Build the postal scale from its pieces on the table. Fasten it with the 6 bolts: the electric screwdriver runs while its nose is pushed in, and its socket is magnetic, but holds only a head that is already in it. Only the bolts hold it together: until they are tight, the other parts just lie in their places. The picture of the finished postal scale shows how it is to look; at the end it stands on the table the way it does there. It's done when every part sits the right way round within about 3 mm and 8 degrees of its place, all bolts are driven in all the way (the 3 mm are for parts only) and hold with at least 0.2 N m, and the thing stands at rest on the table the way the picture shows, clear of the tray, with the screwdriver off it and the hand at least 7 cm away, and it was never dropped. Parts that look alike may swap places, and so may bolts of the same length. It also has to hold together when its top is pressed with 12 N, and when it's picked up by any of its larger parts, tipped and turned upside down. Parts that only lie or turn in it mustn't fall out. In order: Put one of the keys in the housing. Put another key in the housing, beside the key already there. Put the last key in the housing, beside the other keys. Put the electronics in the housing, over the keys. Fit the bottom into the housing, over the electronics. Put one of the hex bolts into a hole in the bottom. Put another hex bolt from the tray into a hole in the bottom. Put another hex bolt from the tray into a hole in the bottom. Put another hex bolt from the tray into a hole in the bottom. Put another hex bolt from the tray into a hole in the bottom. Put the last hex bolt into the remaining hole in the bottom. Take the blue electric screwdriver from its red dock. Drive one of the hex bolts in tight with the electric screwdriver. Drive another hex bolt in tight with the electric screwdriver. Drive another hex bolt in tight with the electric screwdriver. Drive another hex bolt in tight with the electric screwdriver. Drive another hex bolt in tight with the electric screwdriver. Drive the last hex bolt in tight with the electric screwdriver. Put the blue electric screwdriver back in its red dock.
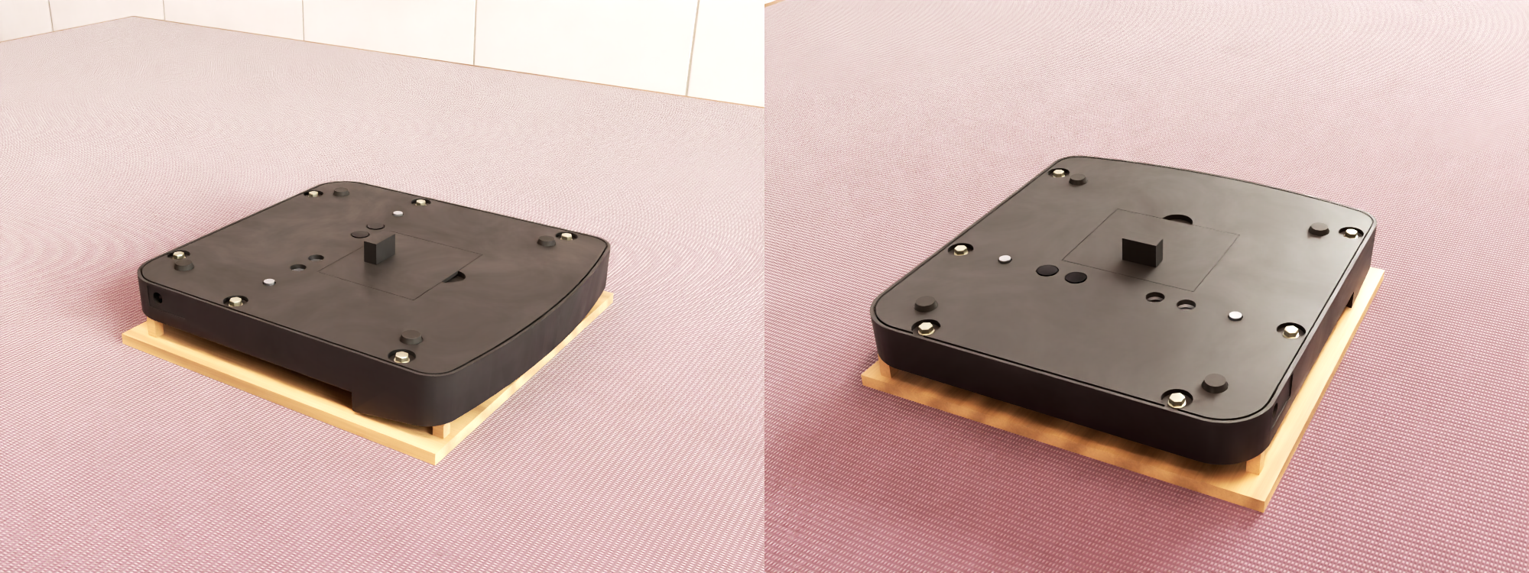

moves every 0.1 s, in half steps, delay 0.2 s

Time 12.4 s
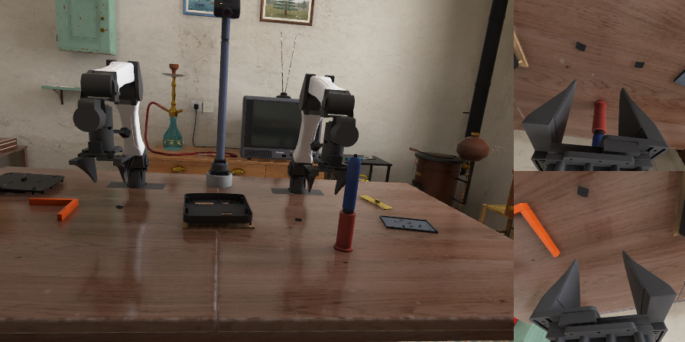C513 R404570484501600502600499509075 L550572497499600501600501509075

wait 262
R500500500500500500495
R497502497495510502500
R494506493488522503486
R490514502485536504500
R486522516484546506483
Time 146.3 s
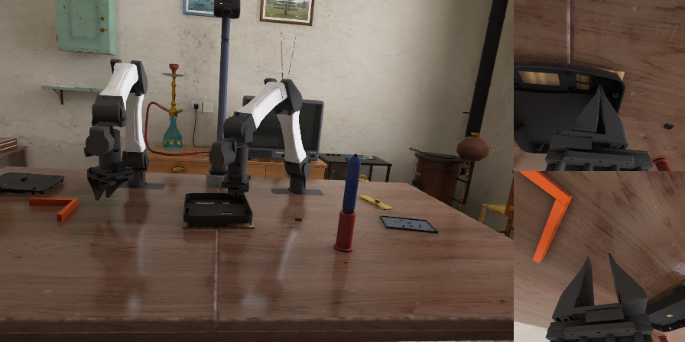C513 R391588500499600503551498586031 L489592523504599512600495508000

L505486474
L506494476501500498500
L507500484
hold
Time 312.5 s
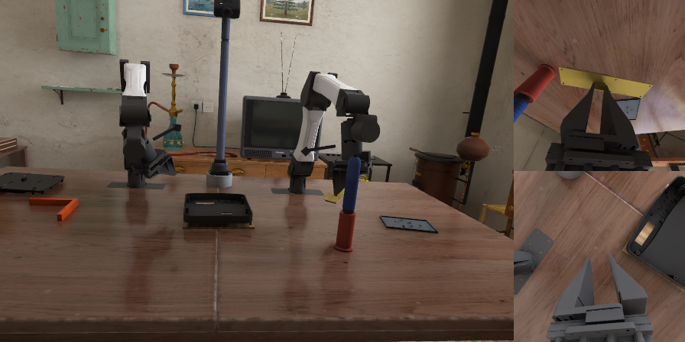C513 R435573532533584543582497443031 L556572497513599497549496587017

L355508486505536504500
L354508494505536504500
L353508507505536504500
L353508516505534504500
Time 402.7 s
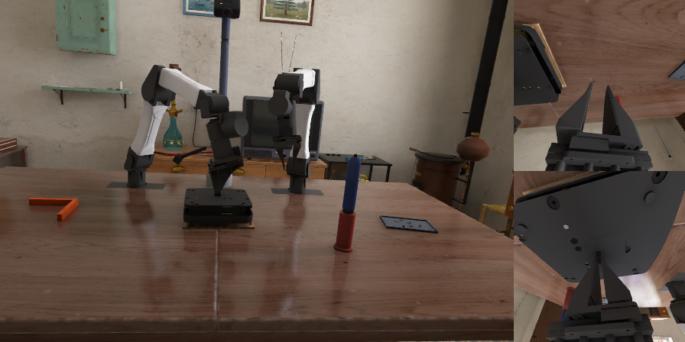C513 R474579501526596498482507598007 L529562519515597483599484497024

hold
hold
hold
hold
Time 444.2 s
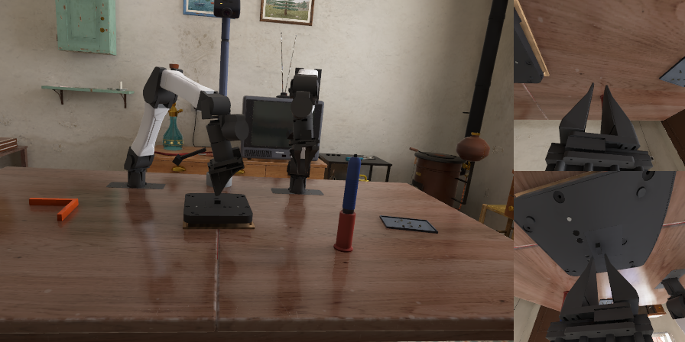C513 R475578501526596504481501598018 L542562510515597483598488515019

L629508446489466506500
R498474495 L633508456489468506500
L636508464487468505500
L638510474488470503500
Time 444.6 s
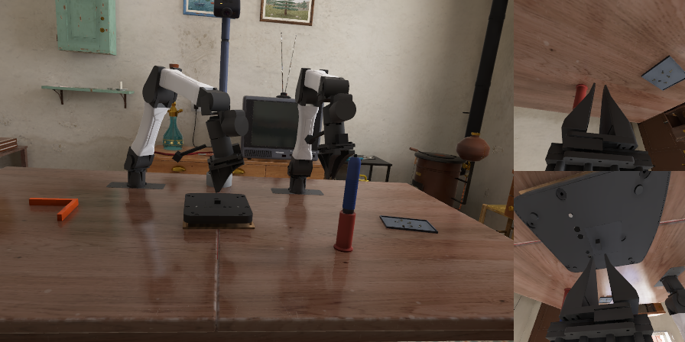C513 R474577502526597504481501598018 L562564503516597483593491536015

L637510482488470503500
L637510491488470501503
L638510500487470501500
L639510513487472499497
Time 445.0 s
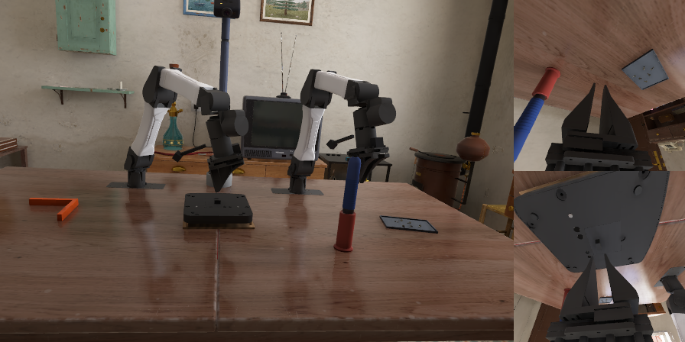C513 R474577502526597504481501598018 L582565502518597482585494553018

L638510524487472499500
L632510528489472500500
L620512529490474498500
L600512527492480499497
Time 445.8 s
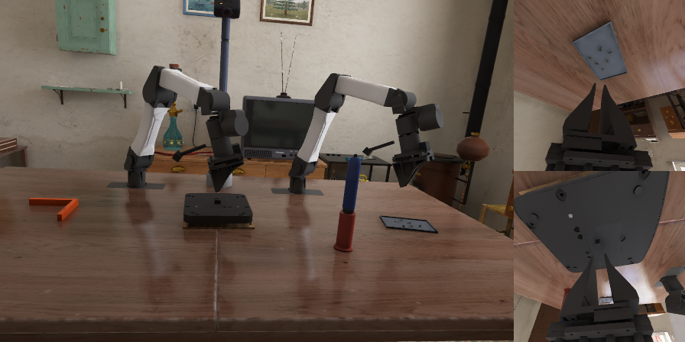C513 R474577502526597504481501598018 L615568512524596483566497575013

hold
hold
hold
hold
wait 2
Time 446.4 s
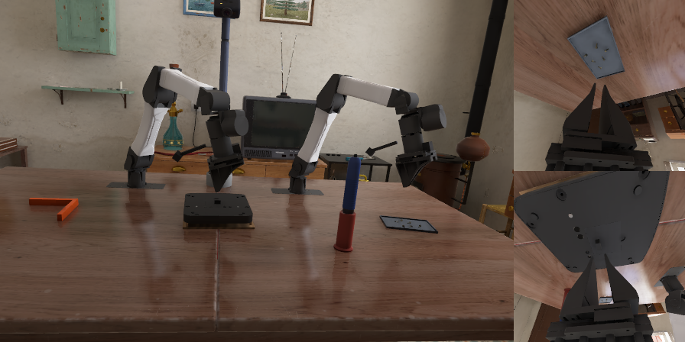C513 R474577502526597504481501598018 L616568512524595482565498576013

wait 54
L506506496503510499500
L504512502512524499500
L500520509519540497500
L500528515528554497500
L501534518533568495500
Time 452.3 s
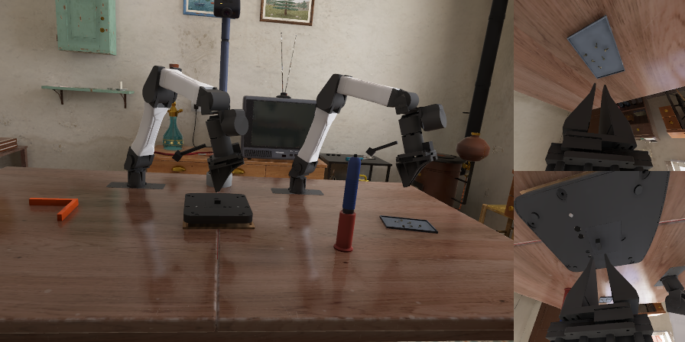C513 R474577502526597504481501598018 L616568512524596482568497573013

L502538516535576496500
L504540515537582496500
L508542512538586497500
L509542509540588498500
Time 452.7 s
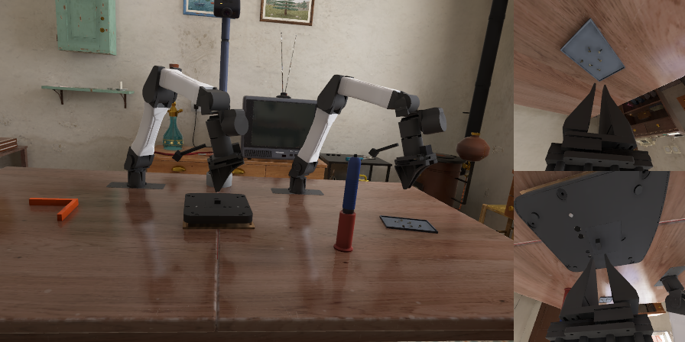C513 R474577502526596504481501598018 L617571513523596487587486547013

L508542506540590498500
L508540501540590498500
L509538500539590500500
L511538496539590502500
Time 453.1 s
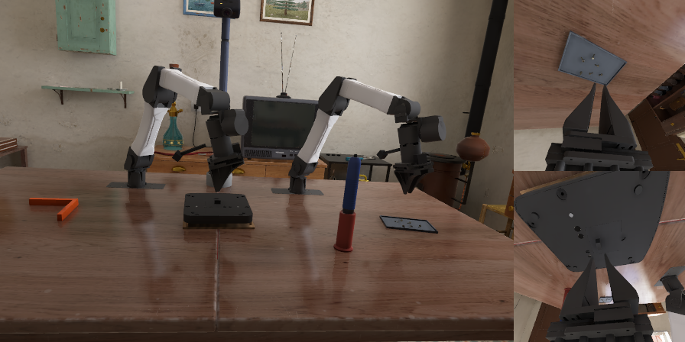C513 R474577502526596504481501598018 L618574513522597492597480514013

L510538493539590502500
L509538491540592503500
L506538487540592504500
L503538484540592504500
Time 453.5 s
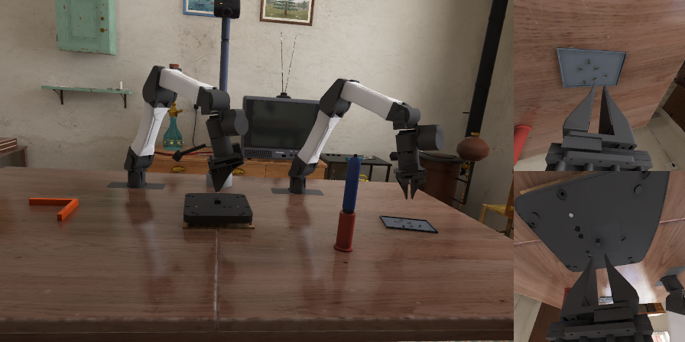C513 R474577502526596504481501598018 L620578511521598498594479473013

L500540480539590506500
L500542476537588505500
L503542469533584504500
L501546468528574501500
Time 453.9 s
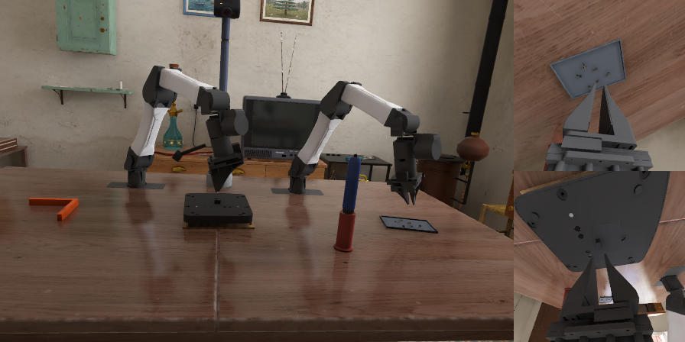C513 R474577502526596504481501598018 L620581508521598503576486437013

L500550470523562502500
L498556475519548502500
L497560483516534503500
L494558493514524502500
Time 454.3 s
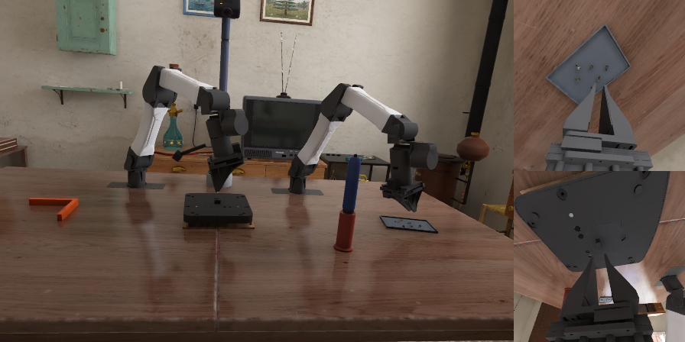C513 R474577502526596504481501598018 L620585504521597507553495415013

L493552501
L494540504510510502500
hold
hold
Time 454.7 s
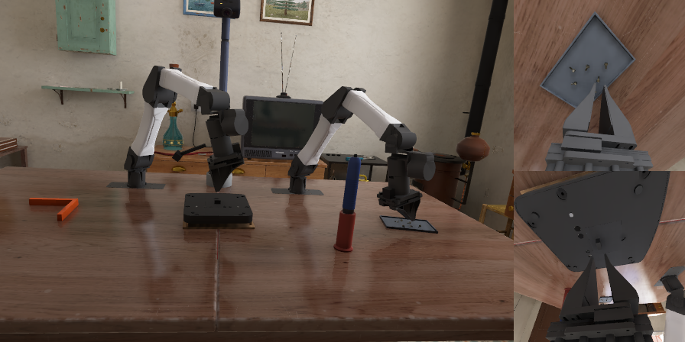C513 R474577502526596504481501598018 L619591503521597510543500410013

hold
hold
hold
hold
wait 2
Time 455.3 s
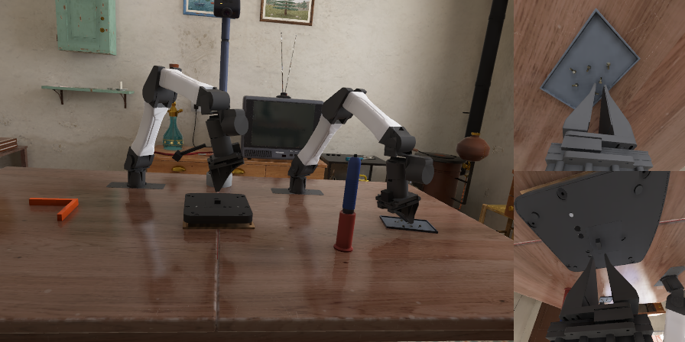C513 R474576502526596504481501598018 L619592503520597511542501409013

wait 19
L500516500
L502516501503504503500
L504518500501504507500
L505520502502506510500
L502524501501506512500
L503524503503504512500
L504522502501502512500
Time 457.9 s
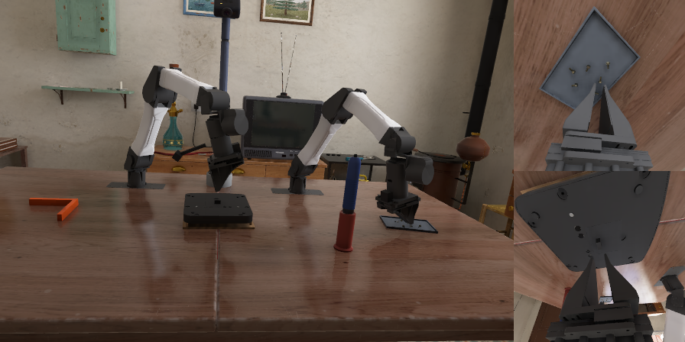C513 R474576502526596504481501598018 L619593503519598511541502409013

L504520502501502512500
L503518499
L503516499502500510500
hold
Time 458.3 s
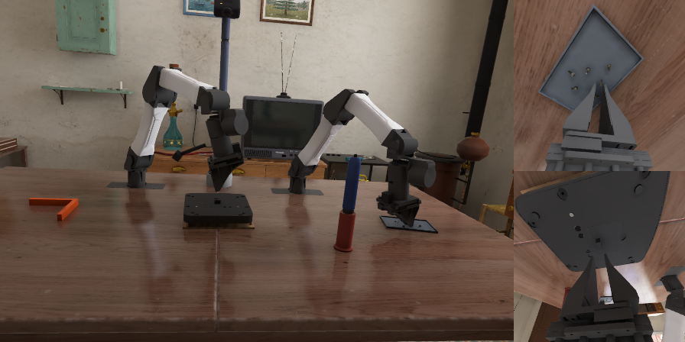C513 R474576502526596504481501598018 L619595503515598511540504408013

L503514499
hold
hold
hold
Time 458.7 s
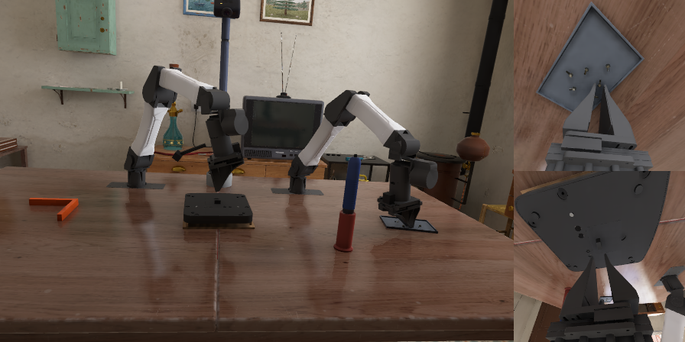C513 R474576502526596504481501598018 L619595503514598511540505409013

hold
hold
hold
hold
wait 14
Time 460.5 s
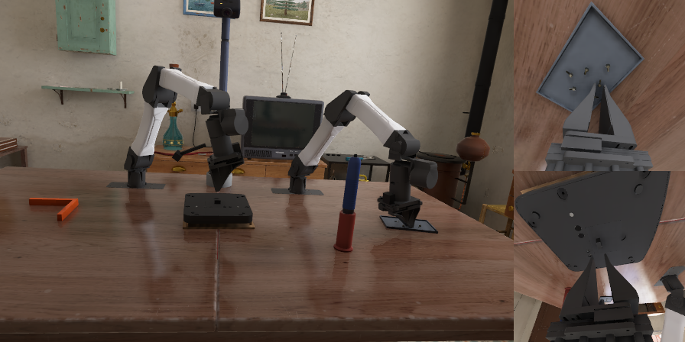C513 R474576502526596504481501598018 L619595503514598511540505409013

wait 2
L502510501
L500502500500500500500
L501496498498500499497
L501494498
L501494498498500499497
hold
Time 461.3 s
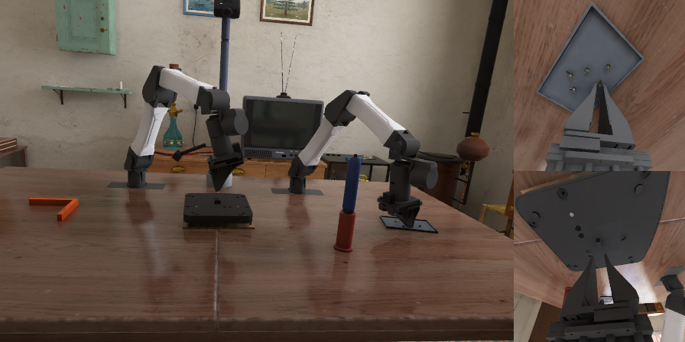C513 R474576502526596504481501598018 L619595503514598511540505409010

hold
hold
hold
hold
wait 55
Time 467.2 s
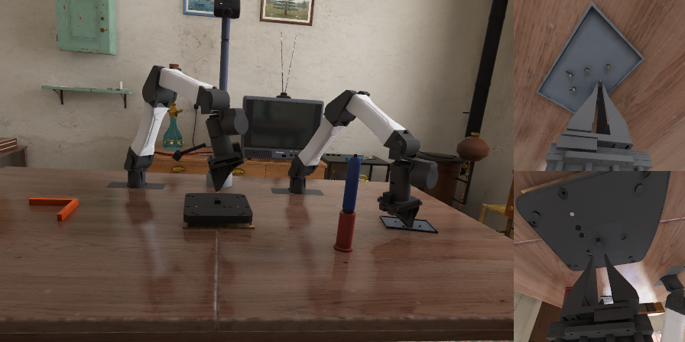C513 R474576501526596504481501598018 L619595503514598511540504409006

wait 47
L500494500
R491480490497502497500 L496478500497498501500
R481478479497508497500 L491460500497496503500
R463476460497516497500 L479444493494496504500
R442476437497524497500 L466430478489498506500
R422476420497532497500 L449420458482498507500
R403476407497538497500 L427418442475500511500
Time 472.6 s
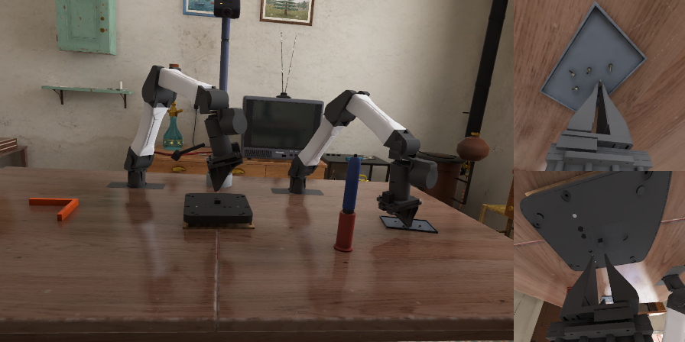C513 R472576499526596503484501599018 L618594503512599512541506409006

R391474406497540497500 L399428438474504515500
R380474410497540497500 L375444442476504520500
R375484416499540497500 L358452450478506525500
R372496424502540501500 L349456455481506529500
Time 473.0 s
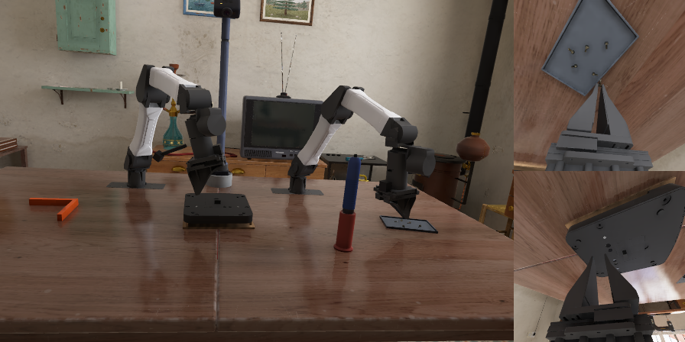C513 R458576486526597498504501600018 L609585496509600503539500408006

R371498432503540499500 L345460464482506531500
R370498438503538499500 L347458470484506532500
R366498447503538499500 L348452479485506533500
R363496453503538499500 L348448487485506533500
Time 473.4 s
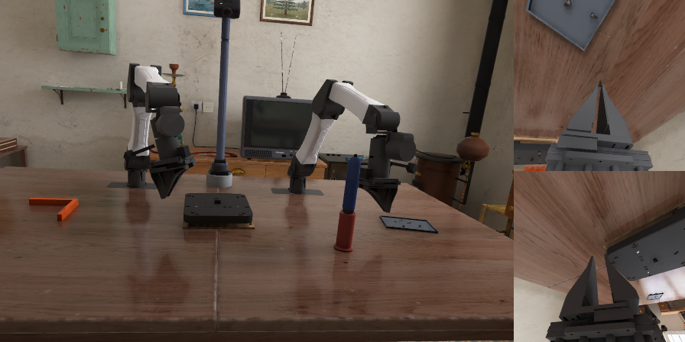C513 R437576474524597493526501597018 L589580488498600493533494406006

R360496460503538499500 L345446495487508534500
R361494467503538499500 L343444498487508534500
R373496476502536496500 L342442491485510533500
R387498483503530497500 L343444479483510534500
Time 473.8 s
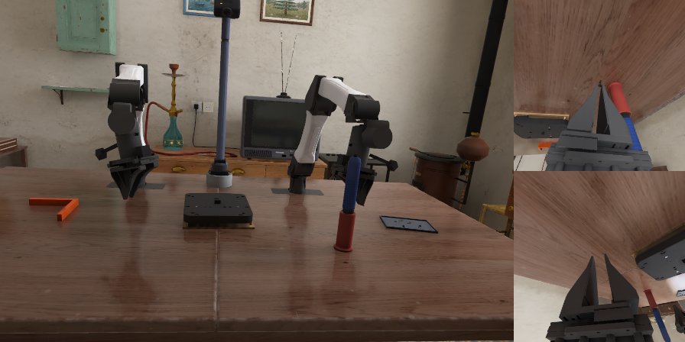C513 R413575466521597486549501587018 L566573484482597486528491404006

R412502492503524497500 L346466471487510534500
R437502494503516497500 L349488461493510536500
R462502496 L351502452495510535500
R484504497503504497500 L351510441497510536500
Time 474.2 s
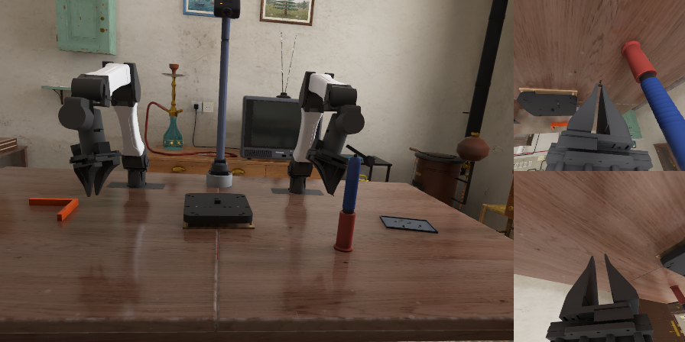C513 R398574464519597483561502579018 L547568482470594484523490403006

L349520440500512535500
L346524447502512536500
L342522456504514535500
L336518465504514535500
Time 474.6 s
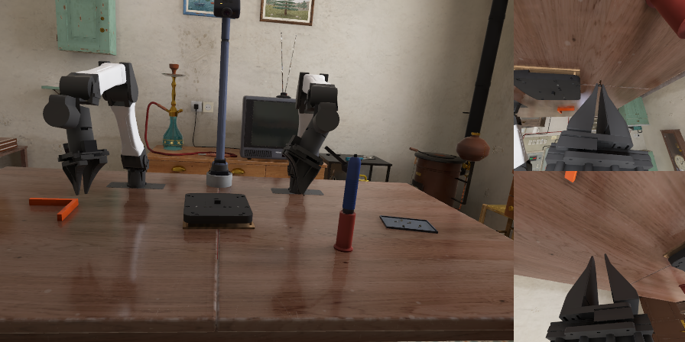C513 R394574464518597483564502577018 L524570475454588486516493402006

L330516473506516536500
L326518484507516534500
L327522496509516535500
L331524506511516533500
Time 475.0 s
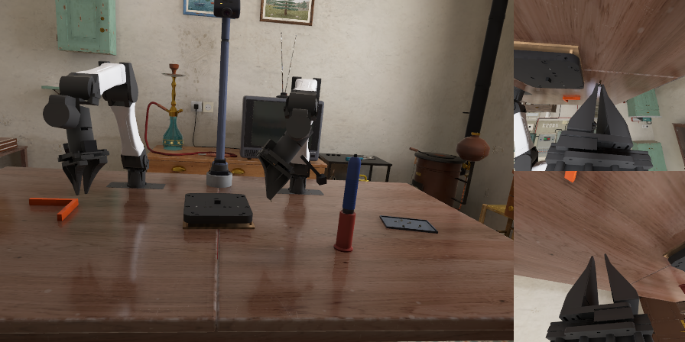C513 R394574464518597483564502577018 L502573472441581493508497400006

L338526509512518532500
L345526510511518529500
L357530511508518526500
L375536517507516523500
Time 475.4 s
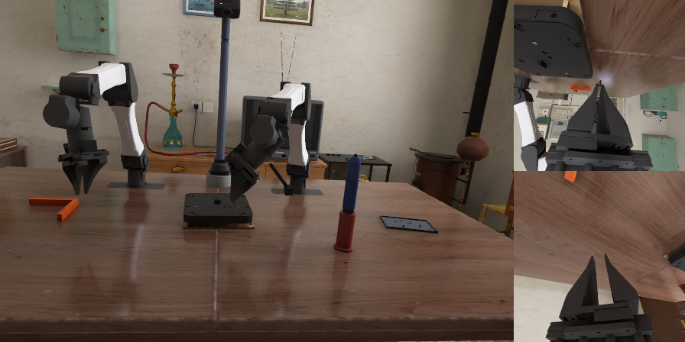C513 R394574464518597483564502577018 L479576474432573503498503400006

L404544523510512517500
L435552524510510511500
L461552520511506505500
L481550518
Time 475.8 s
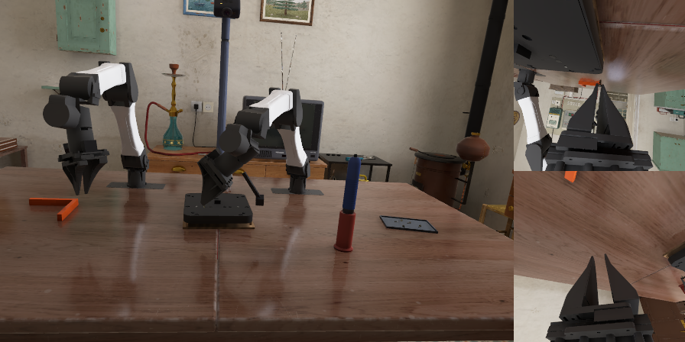C513 R394574464518597483564502577018 L465580477427568511490505401006

L494544515511500500500
hold
L494526508508500501500
hold
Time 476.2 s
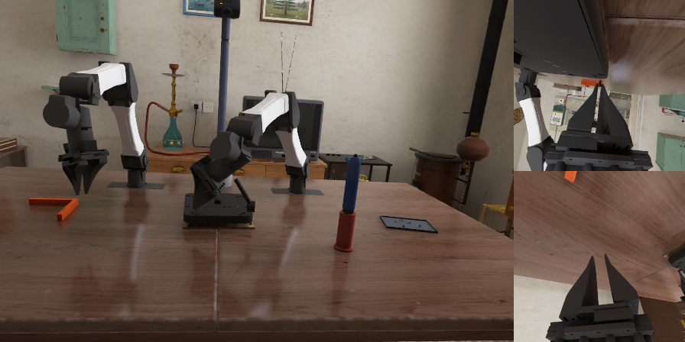C513 R394574464518597483564502577018 L463585479427567513489507401006

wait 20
L503518499504500500500
L510516491501498498500
L514516489
L512514488
hold
hold
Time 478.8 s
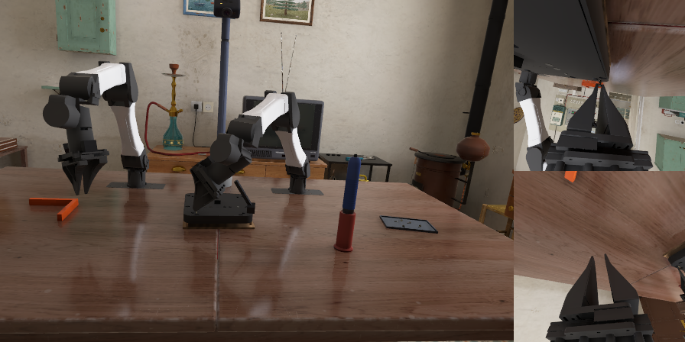C513 R394574464518597483564502577018 L463585478427567513489507401006

hold
L505514493
L505514493501500498500
hold
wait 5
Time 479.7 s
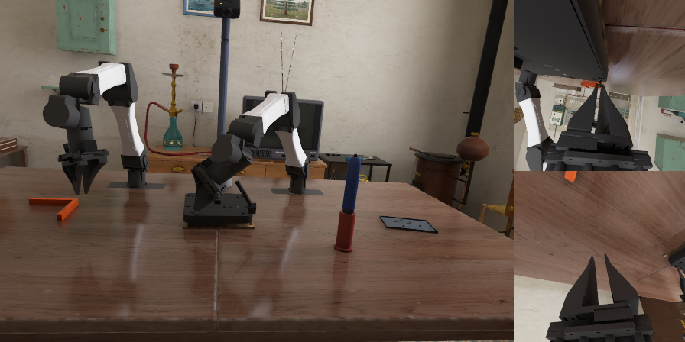C513 R394574464519597483564502577018 L464585478426567513489507401006

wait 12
L499514497503500499500
L493514501504502502500
L490516502505502504500
L491518500
L492520499
hold
L492518494
L492518494
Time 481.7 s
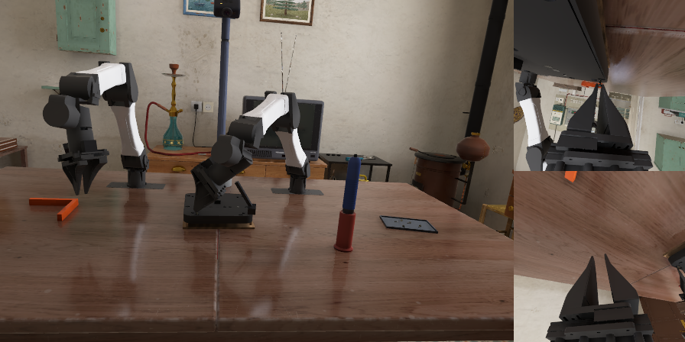C513 R394574464519597483564502577018 L463585478426566514489508401006

L494518493502500501500
L498520490501500498500
L501510492499500497500
L503494497496500498500
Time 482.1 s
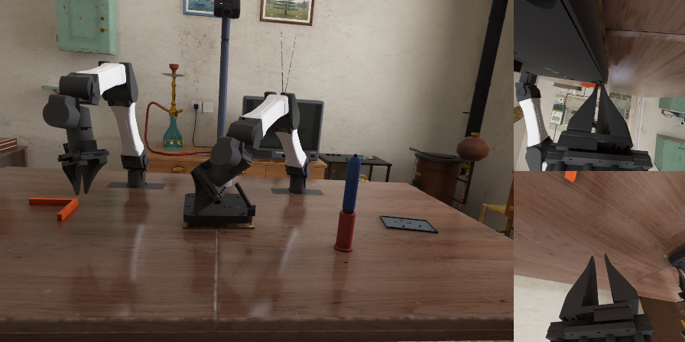C513 R394574464519597483564502577018 L463586478426566514489508401006

L504484500
hold
L504484500
L504484500
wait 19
L503486499497500501500
L500490500
L498490499499500502508
hold
hold
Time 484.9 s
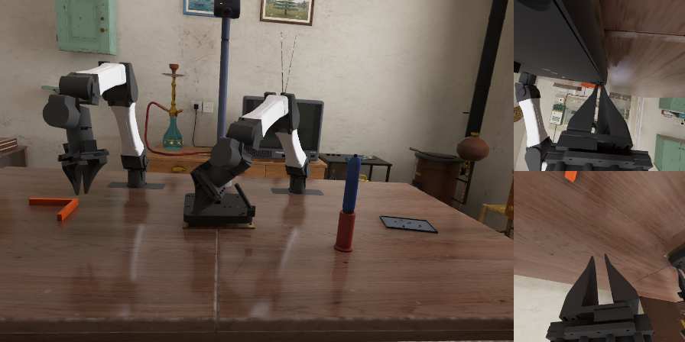C513 R394574464519597483564502577018 L463586478426566514489508401007

hold
hold
hold
hold
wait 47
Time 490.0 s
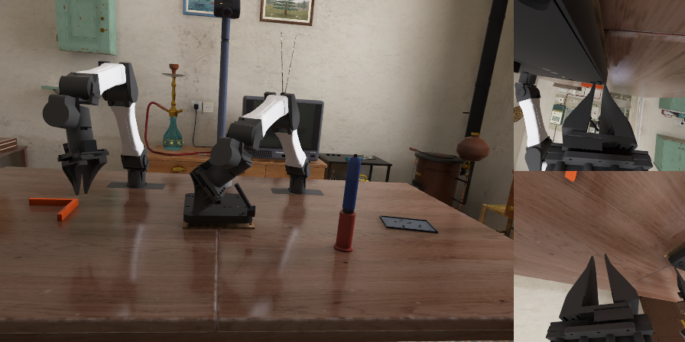C513 R394573464519597483564502577018 L463586478426566514489508401014

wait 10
L500488500
L507472505
L514454508501500503500
L525440507504494500500
L538426504506488496500
L554410491507476494500
L573402484512466492500
L598410482518452488500
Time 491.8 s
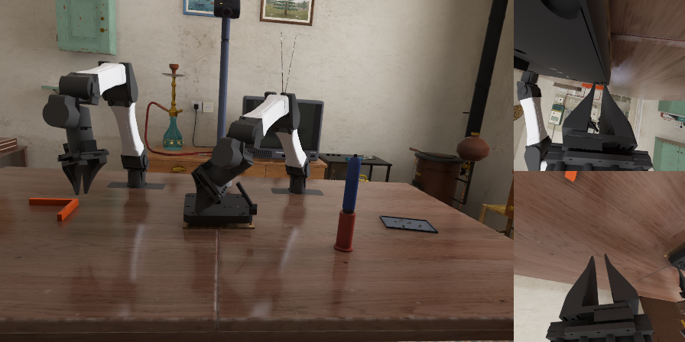C513 R394573464519597483564502577018 L466584479427567515491513401014

L621422484526442485500
L637432491532434486500
L644436496535430485500
L644438505539426487500
